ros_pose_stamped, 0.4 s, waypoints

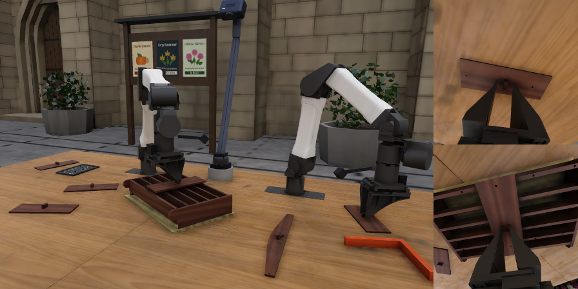R 319 -17 88, 0 -1 -100, 51 86 0, 16. L 199 514 21, 0 -1 -100, -95 -32 0, 31. Camera 1119 433 368, -91 -37 -19, -38 93 1
right_pose: {position: {x: 0.3187, y: -0.0166, z: 0.0875}, orientation: {x: 0.264, y: 0.965, z: -0.002, w: 0.002}}
right_gripper: {position: 0.0164}
left_pose: {position: {x: 0.1993, y: 0.5141, z: 0.0214}, orientation: {x: 0.811, y: -0.584, z: 0.003, w: 0.004}}
left_gripper: {position: 0.0307}

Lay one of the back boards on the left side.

right_pose: {position: {x: 0.3185, y: -0.0167, z: 0.0841}, orientation: {x: 0.264, y: 0.964, z: -0.006, w: 0.000}}
right_gripper: {position: 0.0115}
left_pose: {position: {x: 0.1993, y: 0.5141, z: 0.0214}, orientation: {x: 0.812, y: -0.584, z: 0.003, w: 0.005}}
